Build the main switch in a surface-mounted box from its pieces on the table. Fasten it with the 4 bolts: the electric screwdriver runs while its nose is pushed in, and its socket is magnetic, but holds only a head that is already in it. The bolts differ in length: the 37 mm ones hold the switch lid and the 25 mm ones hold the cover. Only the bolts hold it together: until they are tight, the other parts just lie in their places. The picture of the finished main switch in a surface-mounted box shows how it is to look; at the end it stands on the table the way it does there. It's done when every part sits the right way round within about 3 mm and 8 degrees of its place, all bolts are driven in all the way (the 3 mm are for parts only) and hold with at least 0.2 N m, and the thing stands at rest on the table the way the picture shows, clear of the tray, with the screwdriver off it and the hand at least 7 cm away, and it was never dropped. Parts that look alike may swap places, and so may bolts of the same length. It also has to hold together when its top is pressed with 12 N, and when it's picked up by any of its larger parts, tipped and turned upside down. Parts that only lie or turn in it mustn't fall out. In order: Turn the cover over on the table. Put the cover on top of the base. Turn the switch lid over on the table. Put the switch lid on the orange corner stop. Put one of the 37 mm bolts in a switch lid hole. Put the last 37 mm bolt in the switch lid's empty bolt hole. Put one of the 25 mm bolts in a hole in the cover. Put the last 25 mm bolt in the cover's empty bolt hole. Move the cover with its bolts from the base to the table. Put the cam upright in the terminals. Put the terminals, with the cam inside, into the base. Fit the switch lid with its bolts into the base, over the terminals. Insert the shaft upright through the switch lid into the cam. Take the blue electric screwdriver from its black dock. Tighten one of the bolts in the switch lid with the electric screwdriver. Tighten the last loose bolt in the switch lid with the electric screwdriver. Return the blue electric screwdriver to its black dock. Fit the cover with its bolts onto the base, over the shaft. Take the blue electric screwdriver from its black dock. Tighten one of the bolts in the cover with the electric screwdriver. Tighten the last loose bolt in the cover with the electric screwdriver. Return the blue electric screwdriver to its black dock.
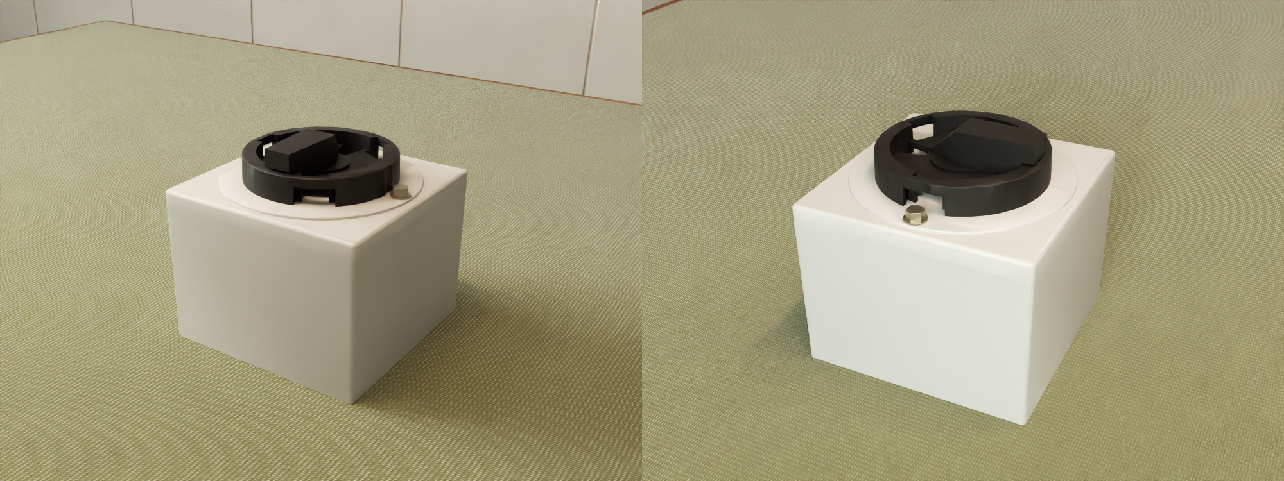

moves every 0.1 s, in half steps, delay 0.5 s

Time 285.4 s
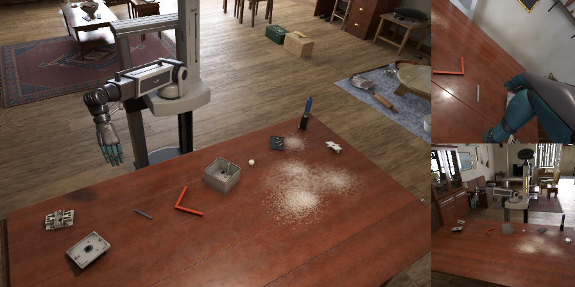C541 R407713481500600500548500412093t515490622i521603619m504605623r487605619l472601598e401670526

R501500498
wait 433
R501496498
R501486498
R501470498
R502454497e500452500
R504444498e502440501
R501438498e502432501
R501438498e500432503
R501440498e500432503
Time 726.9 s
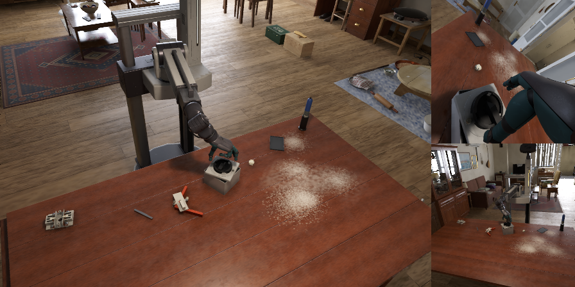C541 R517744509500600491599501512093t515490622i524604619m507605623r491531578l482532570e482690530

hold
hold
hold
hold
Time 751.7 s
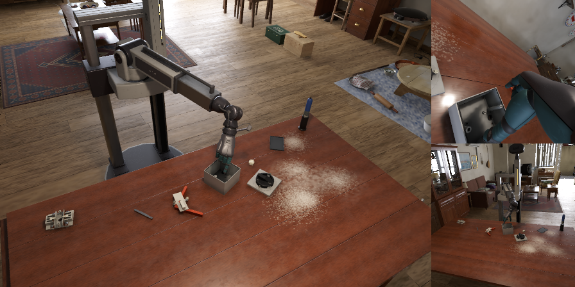C541 R521746506489599503489502401062t516492623i516602619m506536587r491531578l482532570e506693548

R529518536496504475500t499486500i498513500m500503505r500501503l499502505
R529522538496504475500t499482501i499517500m500503505
R529520538496504475500i500501500r500500501l500500503
R527522537497504473500t499500500i500498500m500500501l500500502
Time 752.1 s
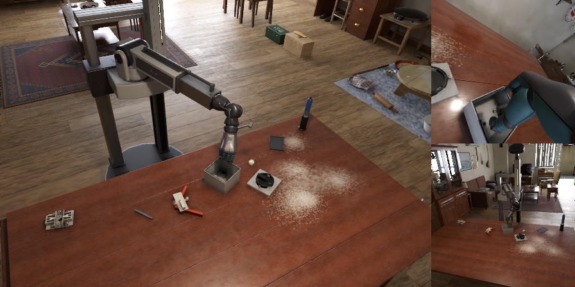C541 R528748513503600501486501401011t516526622i517570623m506534581r492530574l484531564e506694555

R526524536496504472500t500502500i500496500
R525524538494504474500t501512499i501487500m500499498r500500497l500500499
R523524539494504474500t502521497i502479499m500498496r500499496l501499496
R524526542493504468500t502527494i502472496m500498496r500499496
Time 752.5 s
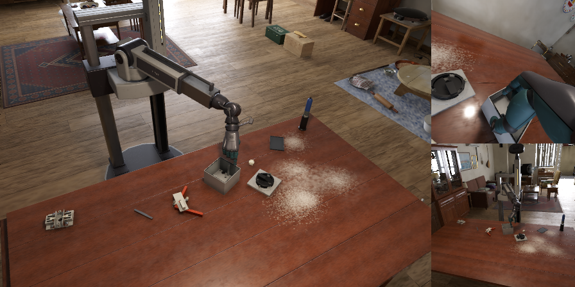C541 R534751520518598498484501401034t515511622i515584623m506536586r491531577l482533569e505699563

R523530546493506465500t502528491i503472492m500498496r500499496l502499496
R518536547491506464500t501516495i502484494m500498496r500499496l502500496
R515540548491506464500t498483505i497522503m500502504r500501503l499501505
R509536539494504471500m500503506r500501503
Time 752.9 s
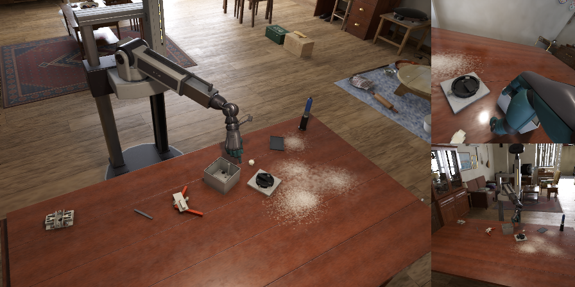C541 R541756528536593493481500402025t515516622i516576623m506536586r491531577l482532569e503706572

R506530526495504479500t498481505
R501518513498502489500r500501501
Rr500500501
R500500497
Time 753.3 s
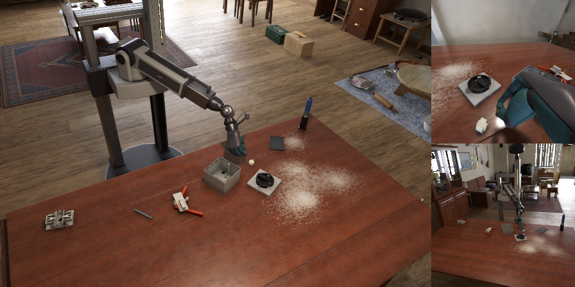C541 R546764539560579485477500403000t517539617i518554619m506533581r492530574l483531564e498718584

R500500497500500500500
hold
hold
hold
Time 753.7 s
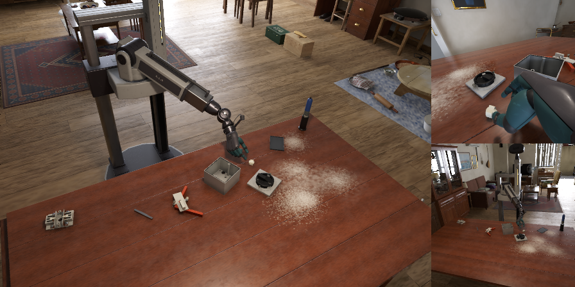C541 R547768543567572483475500403020t515521622i515575623m506536587r492531577l481532570e497724588

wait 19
R502504497
R505512496
R511524495500502500500
R516534495500504500500
R519536494
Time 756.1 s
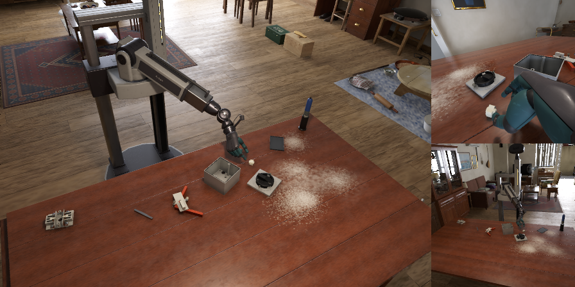C541 R547768543567572483475500403021t515520622i515575623m506536587r492531578l481532570e497724588

R516530495500502500500
R514520495
R511514495
R508512496
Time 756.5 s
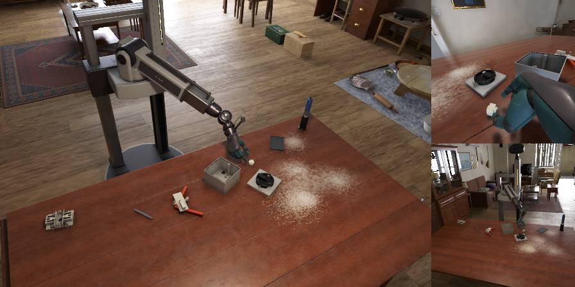C541 R550772542567572482474500403021t515520622i515575623m506536587r492531578l481532570e500728588

R505510496
R504506495
hold
hold
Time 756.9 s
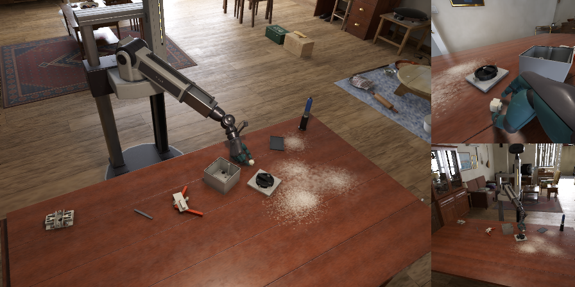C541 R553777542567572481473500404021t515520622i515575623m506536587r492531578l481532570e503733587

hold
hold
hold
Rt500504500i500499500
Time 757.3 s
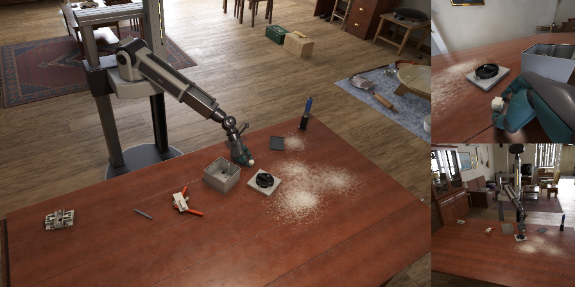C541 R554779541567572481473500404021t515520622i515575623m506536587r492531578l481532570e504734587

Rt500506500i500497500
hold
Rt500504500i500497500
Rt500504500i500497500
Rt500504500
Rt500504500i500497500
Rt500504500
Rt500499500i500499500
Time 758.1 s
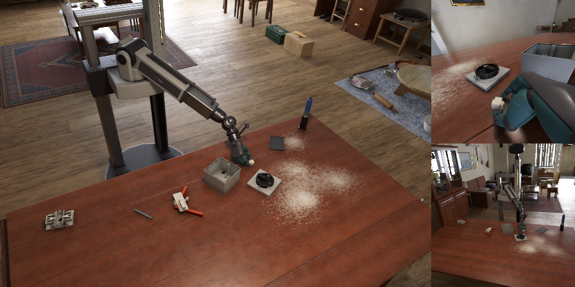C541 R554779541567572481473500404014t515525622i515572623m506536587r492531578l481532570e504734587

Rt500504499i500497500m500500499r500500499
Rt501508497i501492499m500498496r500499496l501500497
Rt501512496i501489498l502499496
Rm500498496r500499496
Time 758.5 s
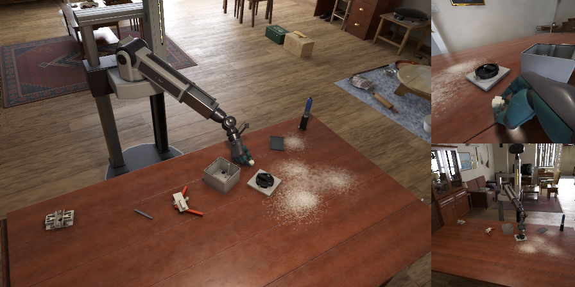C541 R554779541567572481473500404009t515529622i515570623m506536587r492531578l481532570e504734587

Rt501512497i502488498m500498496r500499496l502500496
Rm500498496r500499496l502500496
Rm500499496r500499496
Rt501512496m500499496r500499496l501499496
Rm500499496r500499496l500499496
